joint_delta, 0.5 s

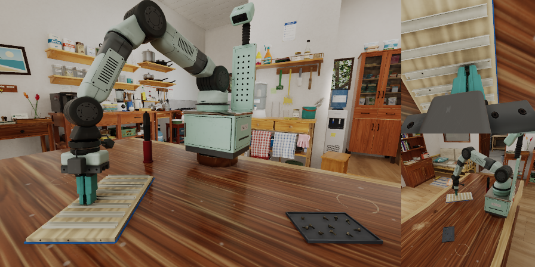R joints 8 63 1 88 3 26 -45, 542 -83 26, 6 4 -100, 57 -82 0, 7. Camera 739 405 270, -82 -55 -16, -56 83 1

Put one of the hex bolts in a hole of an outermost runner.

R500501501500500499500521
